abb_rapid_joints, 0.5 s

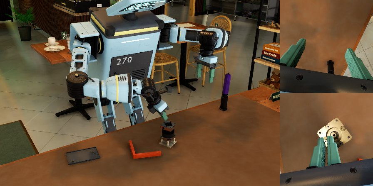R joints 89 32 -84 98 90 -63 -29, 466 -33 147, -5 49 -87, 100 2 -5, 6. L joints 103 51 -73 114 91 -103 -27, 438 238 288, 1 0 -100, -100 0 -1, 80. Torso joints 465. Camera 1559 -826 870, -78 47 -40, 52 86 -1
T_ROB_R: MoveAbsJ [89.4,32.0,-83.7,98.2,89.6,-63.0,-29.1], vmax, fine, tool0;
T_ROB_R: g_MoveTo 6.1;
T_ROB_L: MoveAbsJ [102.8,50.7,-72.9,114.2,91.4,-102.7,-26.8], vmax, fine, tool0;
T_ROB_L: g_MoveTo 79.7;
Set_torso [464.8];

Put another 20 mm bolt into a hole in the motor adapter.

T_ROB_R: MoveAbsJ [85.5,30.1,-82.3,96.3,87.9,-56.5,-32.9], vmax, fine, tool0;
T_ROB_R: g_MoveTo 3.4;
